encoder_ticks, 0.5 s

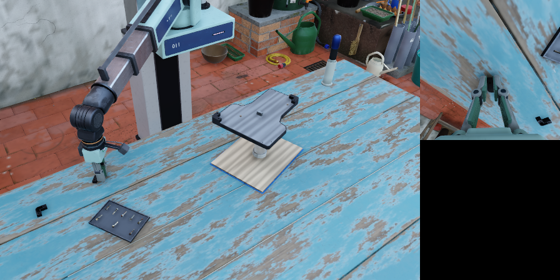R joints 53 77 111 111 0 -77 -105, 455 -530 17, 0 0 -100, 79 -61 0, 12. Torso joints 665. Base. Camera 1348 -706 878, -63 42 -65, 55 83 0
2646,2928,111,111,2048,1171,852,12,665,0,0,2048

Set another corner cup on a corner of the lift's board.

2640,2945,107,107,2048,1153,864,0,665,0,0,2048
